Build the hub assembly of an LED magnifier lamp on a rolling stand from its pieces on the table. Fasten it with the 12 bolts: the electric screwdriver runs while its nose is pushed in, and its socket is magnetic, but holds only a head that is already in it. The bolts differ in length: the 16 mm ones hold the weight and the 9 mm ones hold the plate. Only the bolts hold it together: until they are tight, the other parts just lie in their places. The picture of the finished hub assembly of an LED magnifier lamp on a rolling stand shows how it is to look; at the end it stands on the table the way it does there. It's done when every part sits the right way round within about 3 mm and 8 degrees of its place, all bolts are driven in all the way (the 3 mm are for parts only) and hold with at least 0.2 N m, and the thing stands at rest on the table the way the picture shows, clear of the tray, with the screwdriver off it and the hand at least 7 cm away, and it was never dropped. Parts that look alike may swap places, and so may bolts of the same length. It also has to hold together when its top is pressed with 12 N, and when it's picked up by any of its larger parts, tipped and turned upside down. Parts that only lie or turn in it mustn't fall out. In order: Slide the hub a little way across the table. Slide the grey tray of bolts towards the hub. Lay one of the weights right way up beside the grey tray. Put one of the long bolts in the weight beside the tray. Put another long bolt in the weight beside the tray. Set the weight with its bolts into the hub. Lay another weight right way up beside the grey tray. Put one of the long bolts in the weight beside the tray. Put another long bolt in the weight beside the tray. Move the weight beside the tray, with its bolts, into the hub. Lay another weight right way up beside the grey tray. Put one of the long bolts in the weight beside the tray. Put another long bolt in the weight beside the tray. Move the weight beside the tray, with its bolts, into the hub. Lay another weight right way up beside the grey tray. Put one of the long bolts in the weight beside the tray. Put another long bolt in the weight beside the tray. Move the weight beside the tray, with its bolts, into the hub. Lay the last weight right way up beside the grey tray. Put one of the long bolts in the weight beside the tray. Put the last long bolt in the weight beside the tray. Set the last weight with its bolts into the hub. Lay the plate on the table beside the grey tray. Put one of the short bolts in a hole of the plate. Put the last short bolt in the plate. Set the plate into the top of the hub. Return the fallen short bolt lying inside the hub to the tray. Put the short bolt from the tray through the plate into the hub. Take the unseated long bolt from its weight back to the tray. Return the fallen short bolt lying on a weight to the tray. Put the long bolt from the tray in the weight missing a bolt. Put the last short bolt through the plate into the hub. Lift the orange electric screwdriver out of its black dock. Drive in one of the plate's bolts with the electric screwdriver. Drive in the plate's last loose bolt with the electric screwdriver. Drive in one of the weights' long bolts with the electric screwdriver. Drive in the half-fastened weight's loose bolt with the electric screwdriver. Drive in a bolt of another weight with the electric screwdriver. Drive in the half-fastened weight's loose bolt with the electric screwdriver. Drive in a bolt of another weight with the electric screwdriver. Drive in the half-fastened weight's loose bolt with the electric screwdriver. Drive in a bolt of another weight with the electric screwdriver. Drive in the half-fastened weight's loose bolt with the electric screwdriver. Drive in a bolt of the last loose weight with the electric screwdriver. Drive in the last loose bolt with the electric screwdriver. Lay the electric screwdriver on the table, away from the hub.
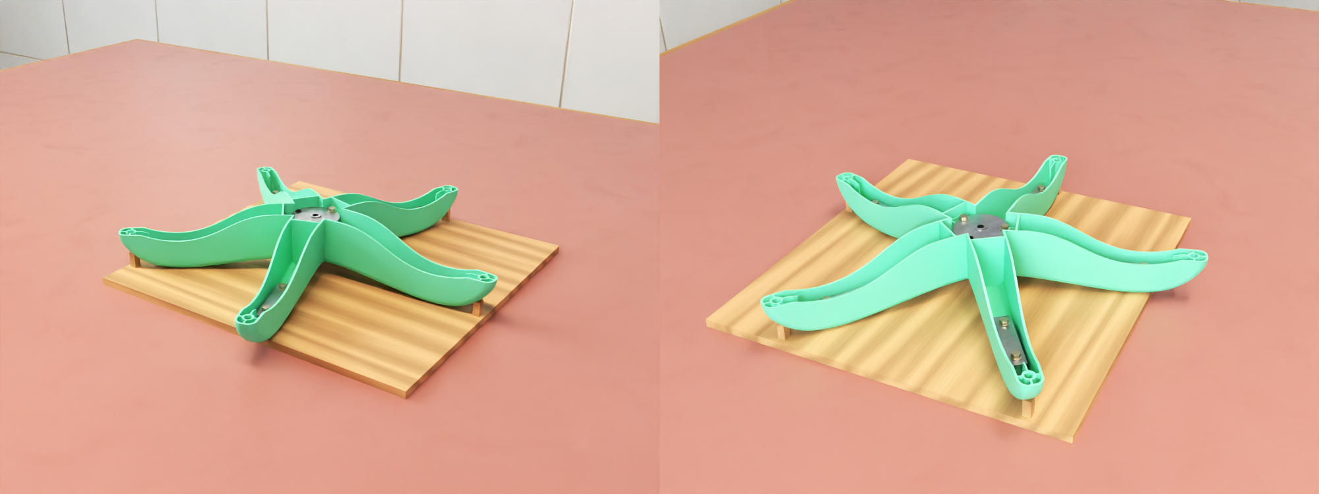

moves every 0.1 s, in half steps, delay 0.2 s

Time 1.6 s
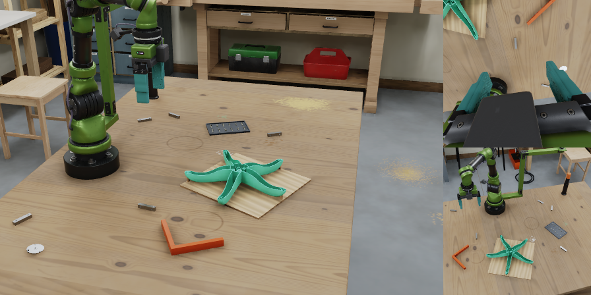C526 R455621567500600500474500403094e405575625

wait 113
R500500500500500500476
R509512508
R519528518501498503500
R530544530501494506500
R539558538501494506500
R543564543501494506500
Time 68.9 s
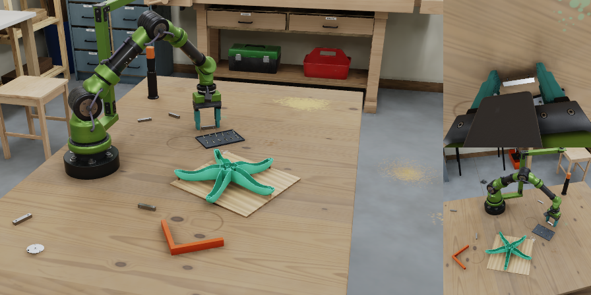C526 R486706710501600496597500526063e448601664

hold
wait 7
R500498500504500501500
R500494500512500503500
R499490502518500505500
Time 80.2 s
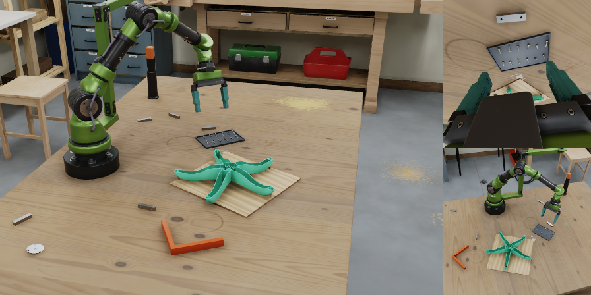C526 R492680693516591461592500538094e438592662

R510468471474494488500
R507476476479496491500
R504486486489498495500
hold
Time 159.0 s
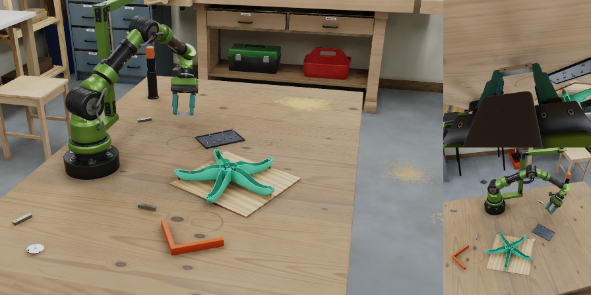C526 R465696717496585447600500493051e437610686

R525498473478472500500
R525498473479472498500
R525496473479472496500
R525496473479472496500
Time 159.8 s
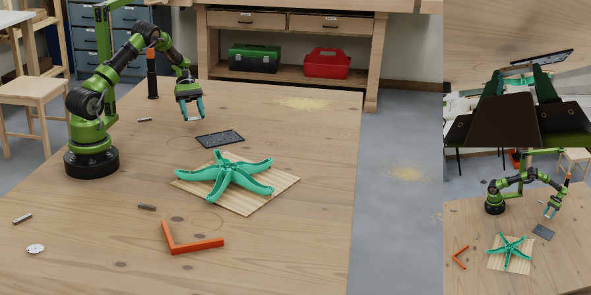C526 R476695706525565428594500533051e438613688

R518518483486480493500
R511532491491488496500
R505534496496494499500
R501526498
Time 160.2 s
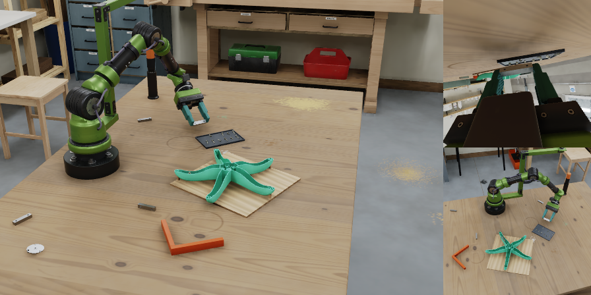C526 R481699701541553426587500549051e439616689

R500514500
R500506500500500500514
R500500500500500500511
hold
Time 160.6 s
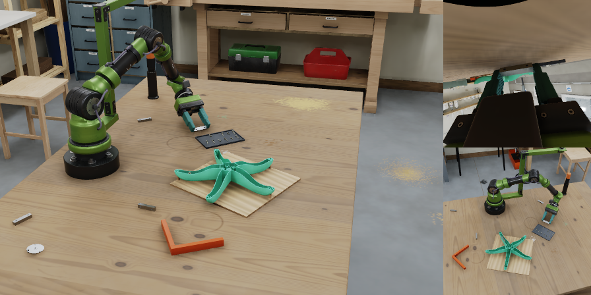C526 R481703701542553426587501550051e440618690

hold
hold
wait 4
Re508502496
R500500500500500500508
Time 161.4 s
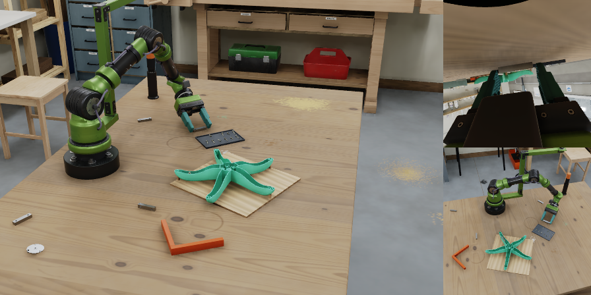C526 R481702701542553426587501550062e440618690

R500488500502500501500
R500472500506500502500
R501468498513500506500
R501474498517500511500
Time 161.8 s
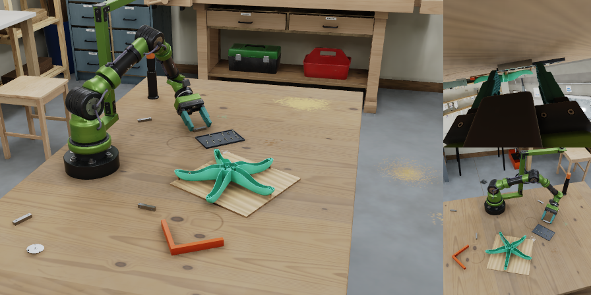C526 R481700701542555427586500550065e441615688

R500480500517500511500
R500484500514500507500
R500490500509500504500
hold
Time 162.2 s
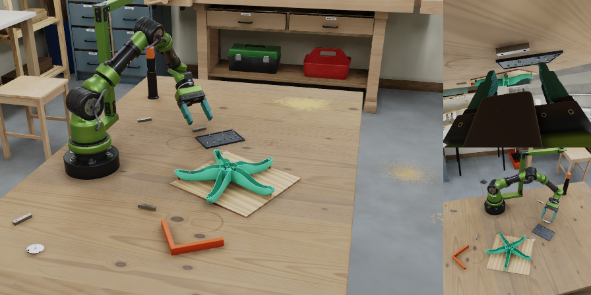C526 R481695701538565434586501550070e442609682

hold
hold
Re481494514
hold
hold
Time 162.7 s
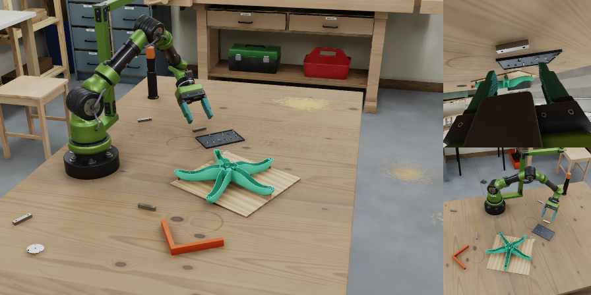C526 R481694701537567436586500550070e442607679

hold
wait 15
R500502500502500501493
R500504500508500506500
R500506500515500510500
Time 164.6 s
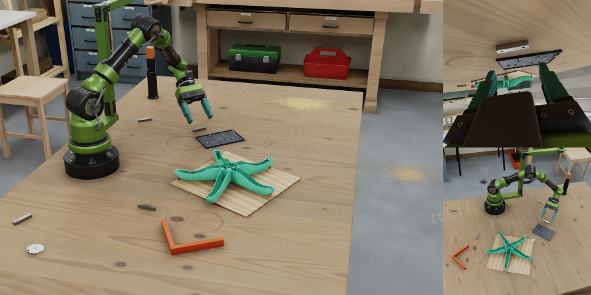C526 R481694701537567436586500550070e440606681

R501508498524500514500
R500508500530500516500
R499510502532502517500
R499510502533500519500
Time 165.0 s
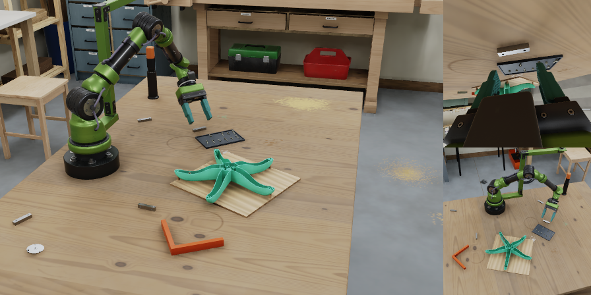C526 R481696701532576444586501551063e442604676

R500508500533500519500
R499508502533500519500
R498508503533500519500
R499508502531500518500
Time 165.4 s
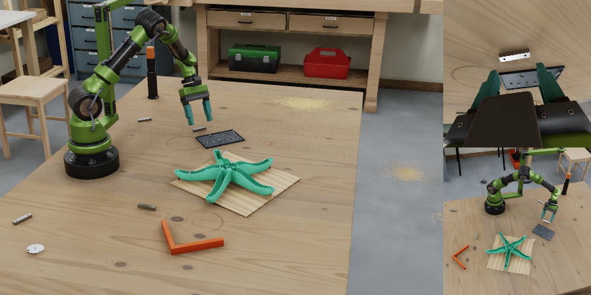C526 R481698702519593467586500550063e447598660

R499506502532500517500
R499508502530500516500
R499516502523500513500
R499526502513500509500
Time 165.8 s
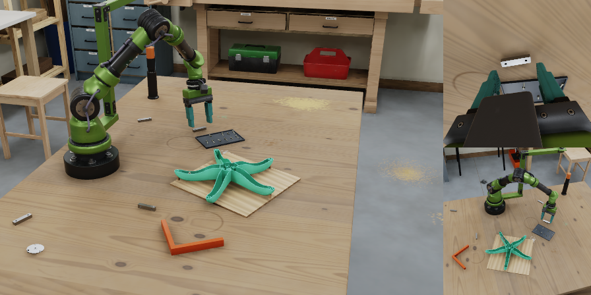C526 R480699702507599488586500550063e450597651

R500528500507500504500
R500524500
R501514498
R500504500500500500481
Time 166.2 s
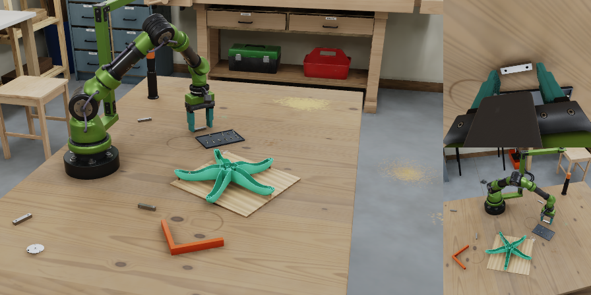C526 R480704703500600500586500550063e453600645

R500500500
hold
hold
hold
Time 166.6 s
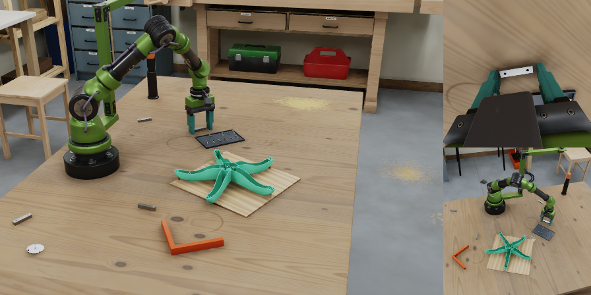C526 R480706702500600500586500550063e454601646

hold
hold
hold
R500500500500500500504
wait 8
Re472478534
hold
R500496500495500497500
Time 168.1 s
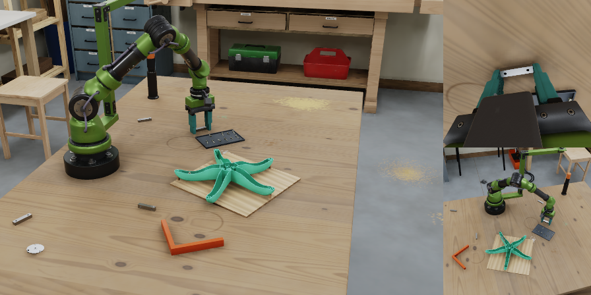C526 R480706702500600500586500550051e452599648

R501492498487500494500
R500490500479500488500
R500490500474500485500
R501492498471500483500
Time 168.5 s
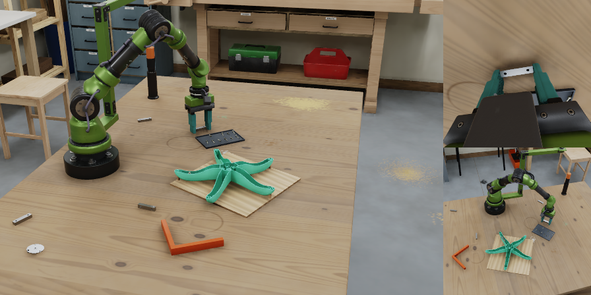C526 R480705702502600496586500550051e450598652

R501494498469500482500
R500496500467500481500
R500494500467500481500
R500494500468500483500
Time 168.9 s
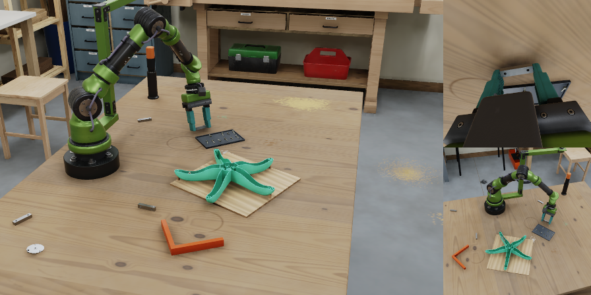C526 R480703702516595472586500550051e444599667

R499496502468500483500
R499498502469500482500
R500498500469500482500
R500498500469500482500
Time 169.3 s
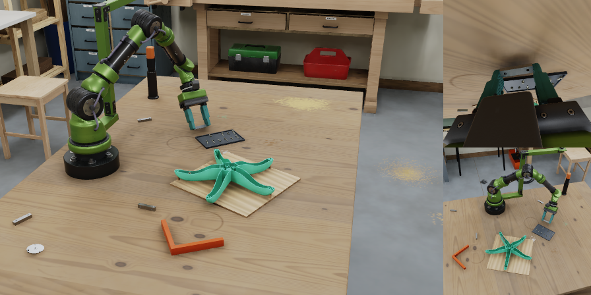C526 R480702702528582450587501550051e440604679

R501498503469500482500
R501498503471500483500
R499500502471500486500
R499502502476500486500
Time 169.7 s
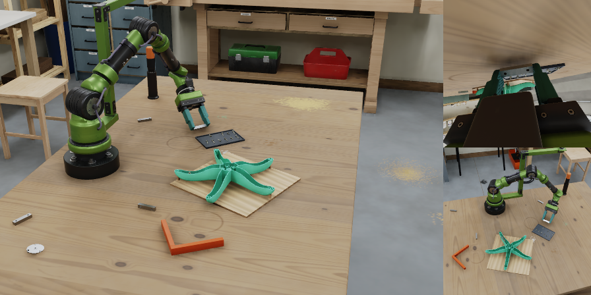C526 R480702702538563433587500550051e439613688

R499504502482500491500
R500504500489500495500
hold
R498500499498498499514
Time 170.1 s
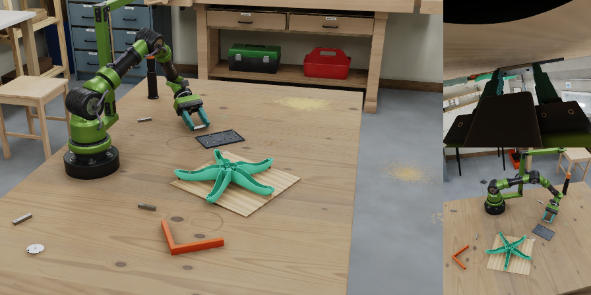C526 R480702703543548424587501550051e441622691

R500500500500498500511
R500500500
hold
hold
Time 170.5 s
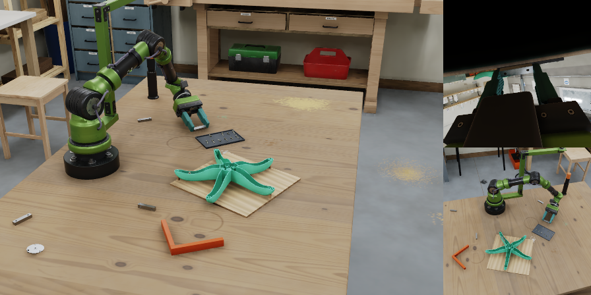C526 R480702702544547423586501550051e441622691

hold
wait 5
Re508504496
R500498500500500500508
R501486498505502503500
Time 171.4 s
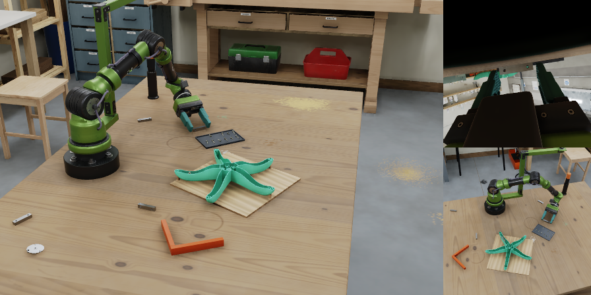C526 R480702703544547424586501550062e441622691

R501476498511502505500
R501482498518500509500
R501492498524500514500
R501496498528500516500
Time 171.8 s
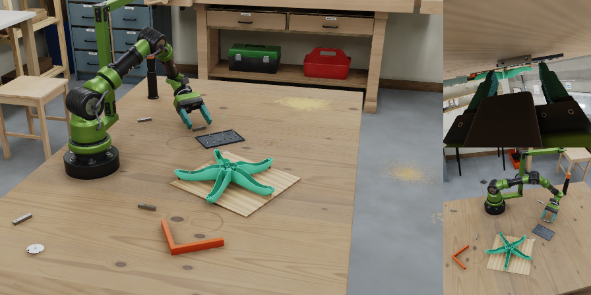C526 R480699702542553426587501550070e443619688

R501498498529500517500
R501498498529500517500
R501496498530500516500
R500496500530500516500
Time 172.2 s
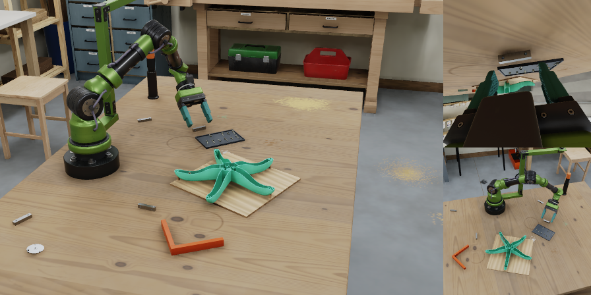C526 R480698702533574441586501550070e449609674

R500496500529500517500
R500496500529500517500
R500496500529500517500
R500494500528500516500
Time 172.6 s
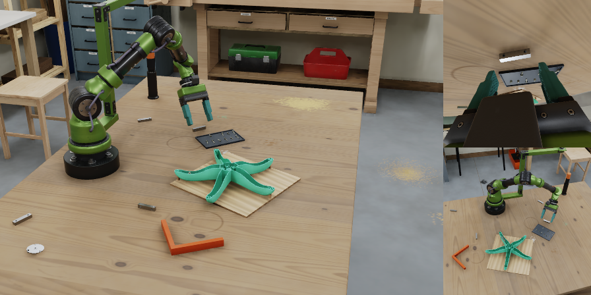C526 R480698702524587458586500550070e452605664

R500494500524500514500
R500496500521500512500
R500496500518500509500
R500498500510500507500
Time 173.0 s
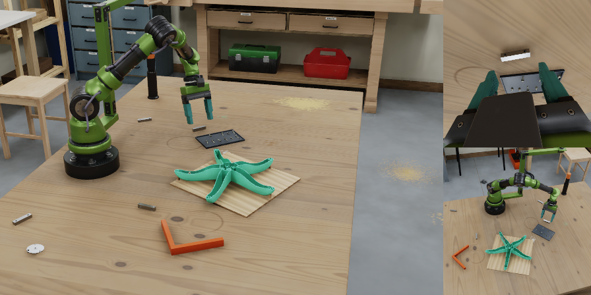C526 R480696702513597478586500551070e455602649

hold
R500500500
hold
Re443454553
hold
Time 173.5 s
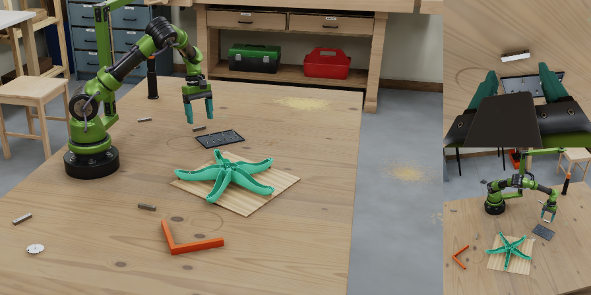C526 R480696702510598482586500551070e455602646

hold
hold
hold
hold
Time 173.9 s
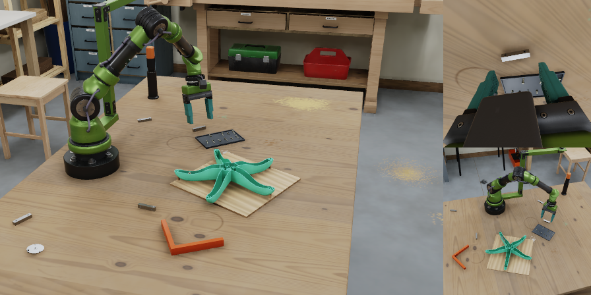C526 R480696702510598482586500550070e448596653

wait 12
R500506500503500502493
R499516502511500505500
R498526503514500507500
R499534504510500507500
R499534502505500503500
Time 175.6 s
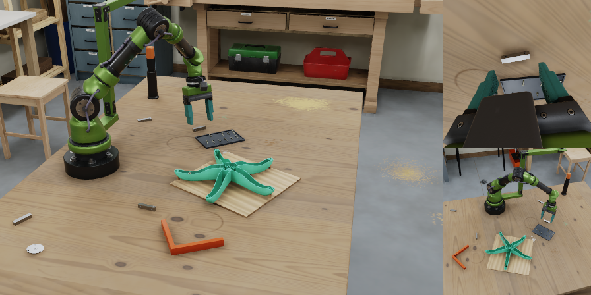C526 R480698702508599487586500550070e450598651

R500528500
R500518500
hold
R500500500500500500481
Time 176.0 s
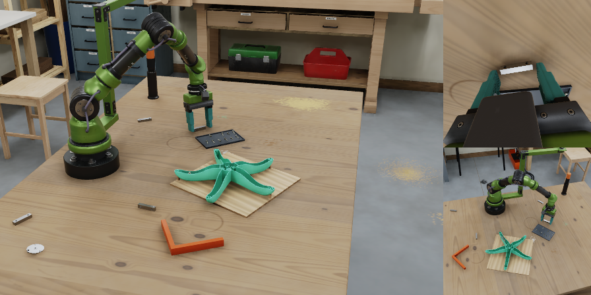C526 R480704703505599491586500550063e452600651

hold
hold
hold
hold
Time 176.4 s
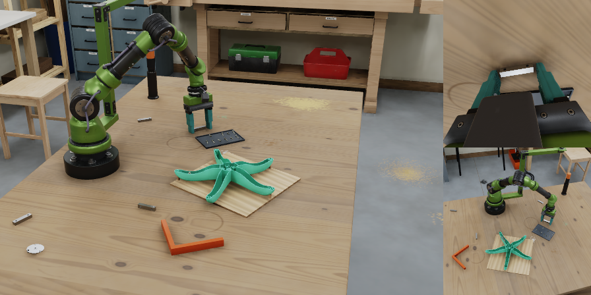C526 R480705703505599491586500550055e453601651

hold
hold
R500500500500500500504
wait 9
Re482486519
hold
hold
R501496498493500496500
